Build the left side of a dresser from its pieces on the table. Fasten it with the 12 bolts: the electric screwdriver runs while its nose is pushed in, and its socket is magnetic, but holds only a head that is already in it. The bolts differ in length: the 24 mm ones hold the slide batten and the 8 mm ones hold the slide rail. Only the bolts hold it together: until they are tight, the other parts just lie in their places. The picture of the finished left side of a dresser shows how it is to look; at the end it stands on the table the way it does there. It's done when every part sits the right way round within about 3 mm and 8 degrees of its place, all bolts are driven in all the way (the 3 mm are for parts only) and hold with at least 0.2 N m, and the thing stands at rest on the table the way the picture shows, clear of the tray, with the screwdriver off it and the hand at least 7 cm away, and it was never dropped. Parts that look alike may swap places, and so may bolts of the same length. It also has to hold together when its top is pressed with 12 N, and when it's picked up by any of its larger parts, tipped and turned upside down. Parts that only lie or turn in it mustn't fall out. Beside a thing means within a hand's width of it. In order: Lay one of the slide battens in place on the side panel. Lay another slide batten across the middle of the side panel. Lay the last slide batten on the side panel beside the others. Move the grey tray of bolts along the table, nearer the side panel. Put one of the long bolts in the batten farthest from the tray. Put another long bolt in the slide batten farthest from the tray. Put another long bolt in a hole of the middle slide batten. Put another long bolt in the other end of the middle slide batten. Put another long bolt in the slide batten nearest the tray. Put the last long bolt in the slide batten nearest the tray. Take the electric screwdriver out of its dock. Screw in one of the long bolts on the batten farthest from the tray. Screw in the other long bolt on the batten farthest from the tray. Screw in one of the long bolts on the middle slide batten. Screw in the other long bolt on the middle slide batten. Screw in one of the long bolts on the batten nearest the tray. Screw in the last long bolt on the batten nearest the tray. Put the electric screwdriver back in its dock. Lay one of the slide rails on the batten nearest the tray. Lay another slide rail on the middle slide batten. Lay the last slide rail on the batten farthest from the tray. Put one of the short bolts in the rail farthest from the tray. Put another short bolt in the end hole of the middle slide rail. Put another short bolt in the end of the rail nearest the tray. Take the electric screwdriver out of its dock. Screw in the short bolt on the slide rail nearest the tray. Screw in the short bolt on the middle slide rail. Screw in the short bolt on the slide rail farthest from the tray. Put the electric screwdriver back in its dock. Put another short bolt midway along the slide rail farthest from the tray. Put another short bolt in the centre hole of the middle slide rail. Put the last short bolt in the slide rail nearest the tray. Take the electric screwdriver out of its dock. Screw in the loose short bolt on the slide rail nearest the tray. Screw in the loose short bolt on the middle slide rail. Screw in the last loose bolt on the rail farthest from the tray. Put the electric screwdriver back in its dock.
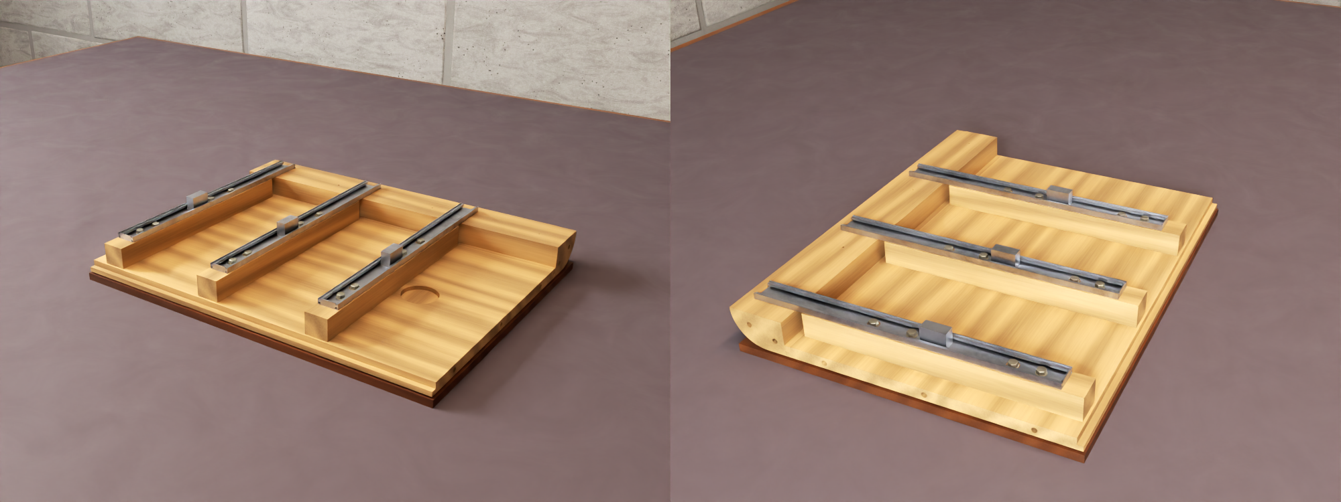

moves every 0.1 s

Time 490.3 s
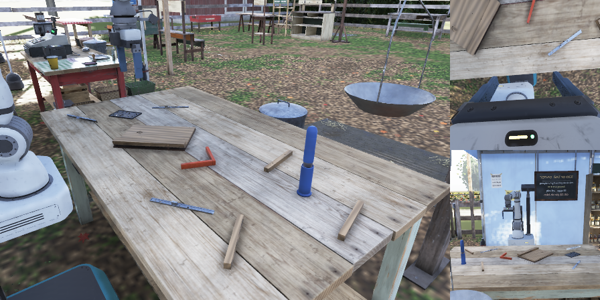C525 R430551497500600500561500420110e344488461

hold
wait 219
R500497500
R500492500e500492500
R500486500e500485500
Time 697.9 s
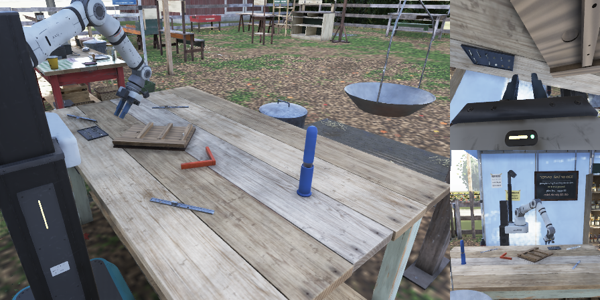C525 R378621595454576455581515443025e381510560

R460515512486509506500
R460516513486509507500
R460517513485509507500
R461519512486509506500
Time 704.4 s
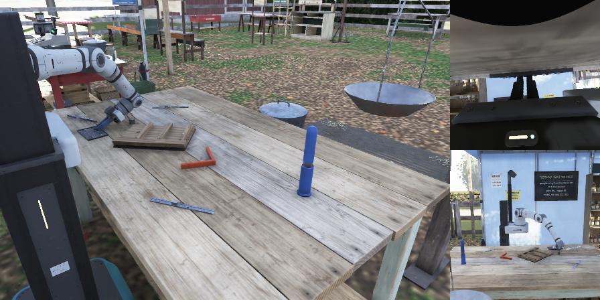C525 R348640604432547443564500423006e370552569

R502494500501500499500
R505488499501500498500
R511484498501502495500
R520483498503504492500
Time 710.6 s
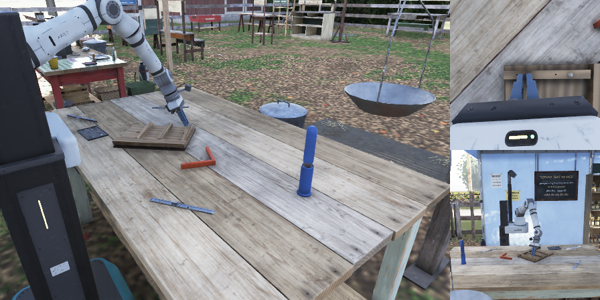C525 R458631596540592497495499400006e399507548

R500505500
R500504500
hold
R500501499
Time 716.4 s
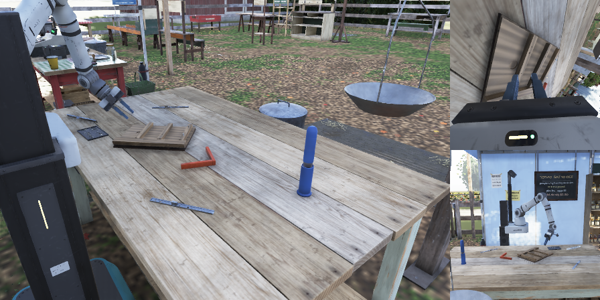C525 R393619594571571497566436539025e350492558

R480502500491485497500
R480502500490485496500
R480503501490485495500
R480504501491485496500
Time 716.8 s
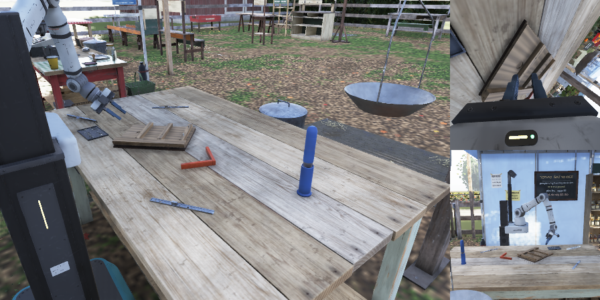C525 R385620594575566503551440562025e342494559

R480505502491485496500
R480504501490485495500
R479505501490485495500
R479505501491485495500
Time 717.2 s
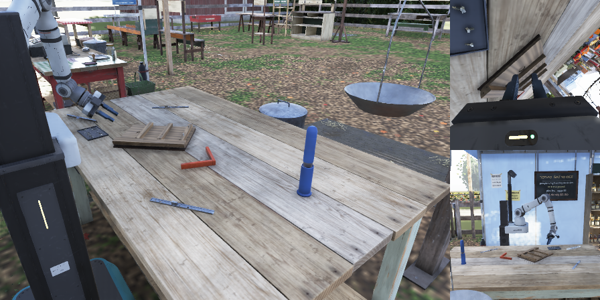C525 R376622595577562511531448580025e334497560

R479505501491486495500
R478504501491485495500
R478504501491485494500
R478505500491485494500
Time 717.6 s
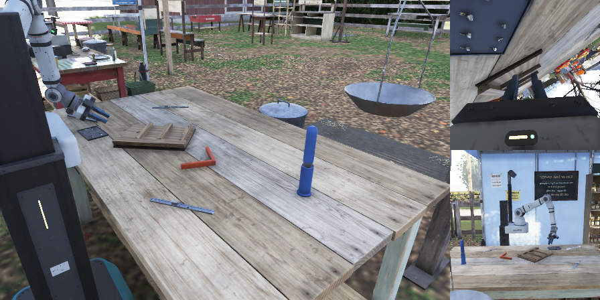C525 R366624595579558520508458590025e325500560

R478507501491485494500
R479507501491485494500
R479507501492486493500
R479507501492486493500
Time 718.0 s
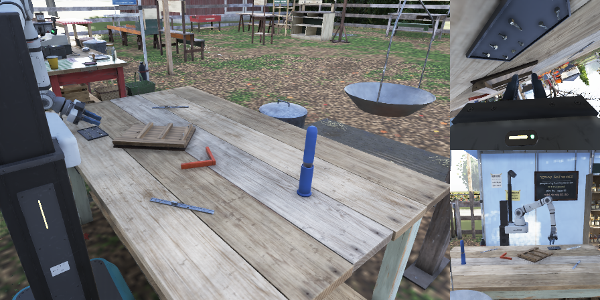C525 R357627596579553530484471594025e316504560

R479507502492485493500
R479507501492485493500
R478507501492485493500
R478507501492486493500
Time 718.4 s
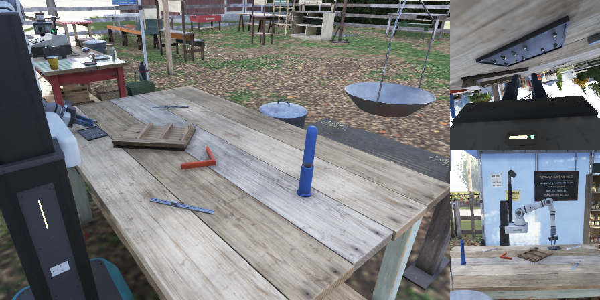C525 R347630596576549541460485591025e308509559

R478507501492486493500
R481507501494488494500
R486508501496491495500
R492508500497495497500
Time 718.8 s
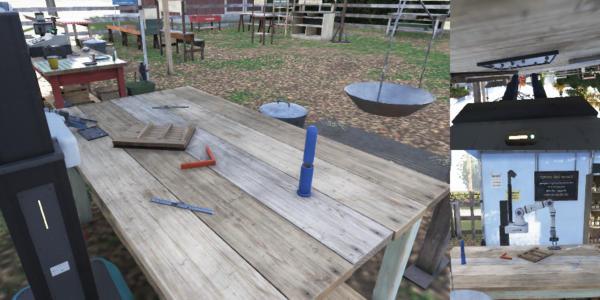C525 R339633597573547550444498583025e302514558

R496506500498497499500
R498503500
hold
hold
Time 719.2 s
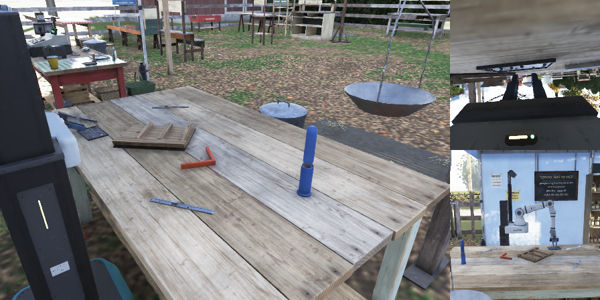C525 R338635597572547551442500582025e301515558

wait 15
R501500500500500500487
hold
hold
hold
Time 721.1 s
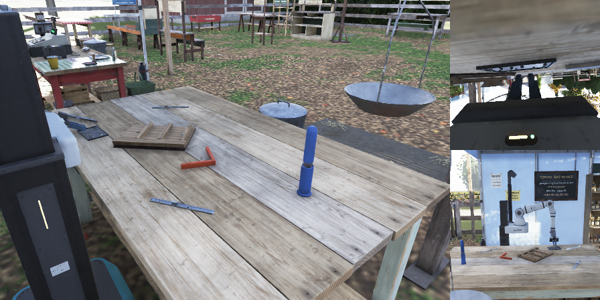C525 R338635597572547551442500582012e301515558

hold
R500501499
R500502499
R501504498
R501506498
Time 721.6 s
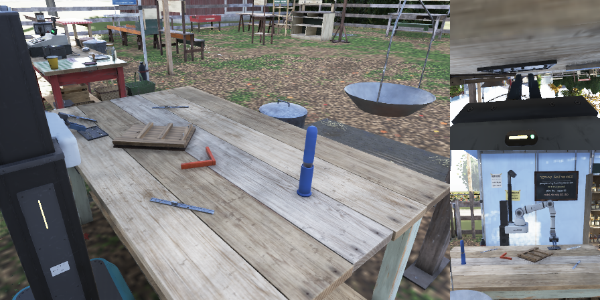C525 R338636596572547551442500582012e301516558

R501507498
R501506499
R501506499
R501505500
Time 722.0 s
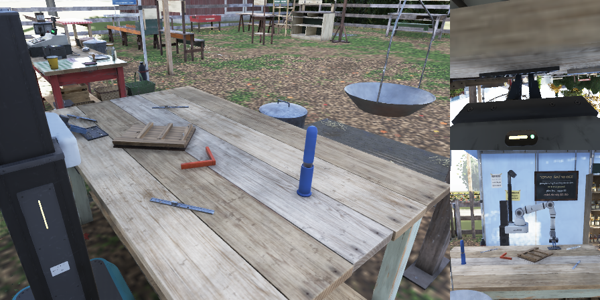C525 R339639596572547551442500582012e300519559

R500503500
R500501500
hold
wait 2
R500502500500500500500
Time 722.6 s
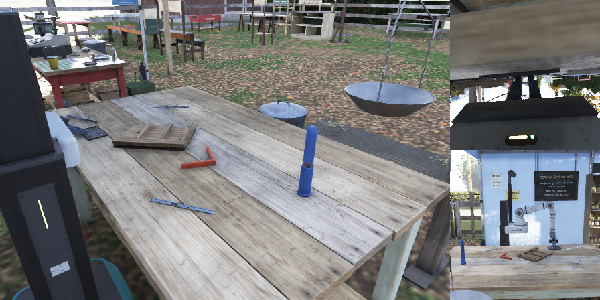C525 R339640596572546551442500582012e300520559

hold
hold
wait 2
R501502499500500500488
hold
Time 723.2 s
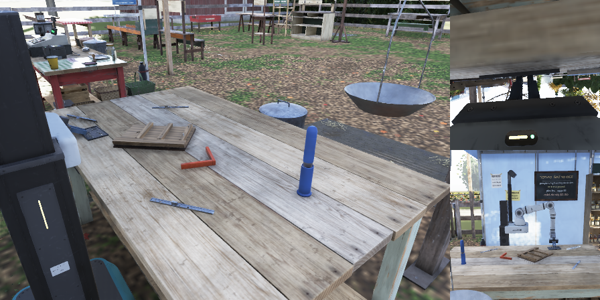C525 R339640596573546551442500582009e300520559

hold
R500502500499500501500
hold
hold
hold
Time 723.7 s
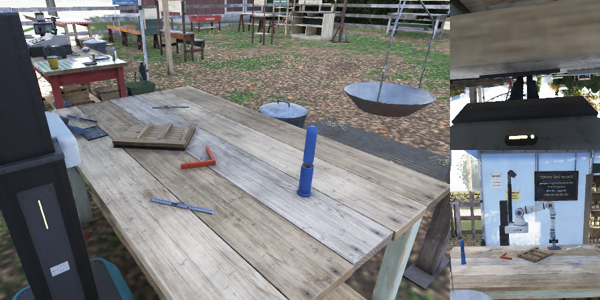C525 R339640596573546551442500582006e300520559

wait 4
R500501500
R500499500
R501495500
R504489499499502500500
R508485497497504499500
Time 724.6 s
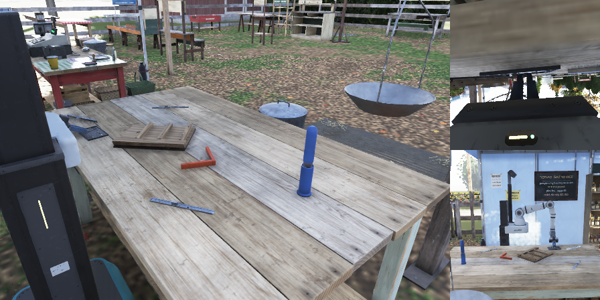C525 R339637596573547550443501582006e301517558

R514485496495507497500
R519487495493510496500
R523489493490513497500
R526489492489514498500
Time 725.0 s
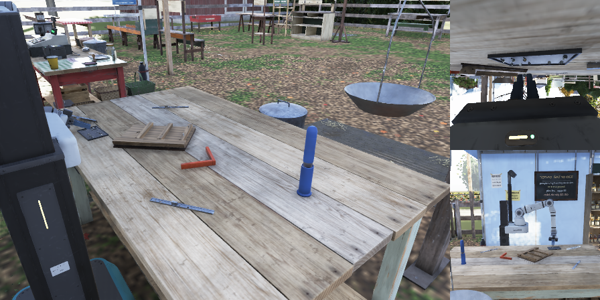C525 R347632593581548534455512589006e306512559

R526488492488515498500
R526489492488515499500
R525490492488515501500
R526491491488514503500
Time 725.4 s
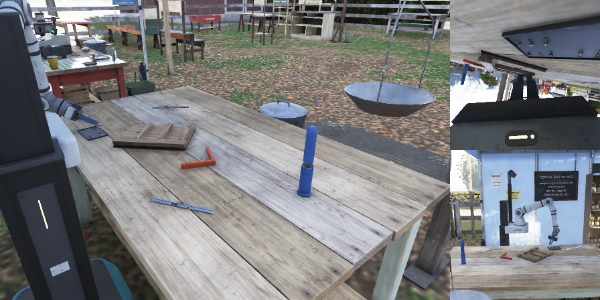C525 R358627590586551506476529593006e316508561

R526491490488514505500
R525491491489514506500
R525491491489514507500
R524491491489513508500
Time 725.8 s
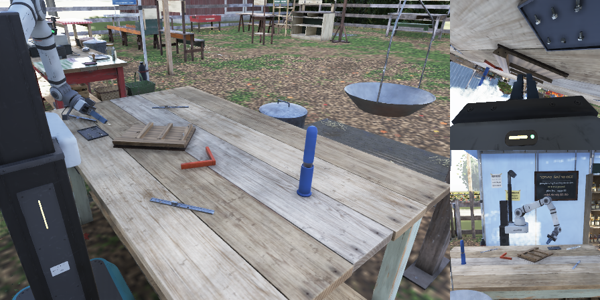C525 R369623586579557479492544590006e329504563

R524492492490513509500
R523493493491513510500
R523494493492512512500
R523495493494512513500
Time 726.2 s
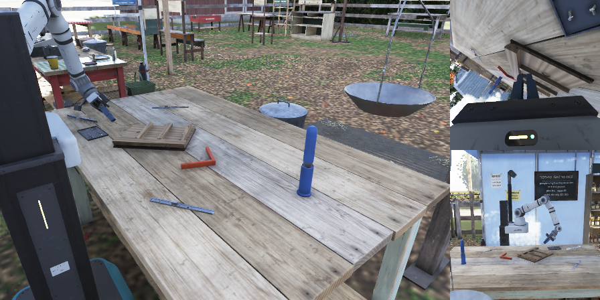C525 R379620582564564457501555583006e343501563

R524497493495512514500
R524498493496511514500
R523497494497510515500
R523497495499510515500
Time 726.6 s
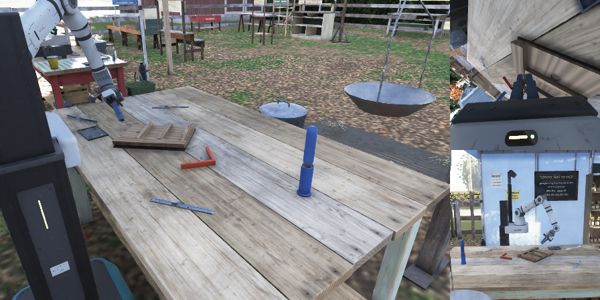C525 R390619580541572444502561579006e358499561

R523498495501510516500
R523499495502510516500
R524500496504509516500
R525501497506508516500
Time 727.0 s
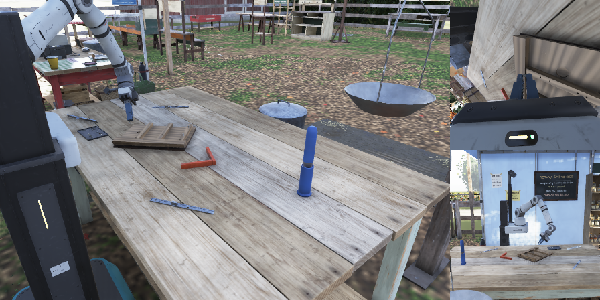C525 R400619577513580442499559581006e374498557

R525501496507508515500
R525502496509508515500
R524503497510507514500
R525503498512507513500
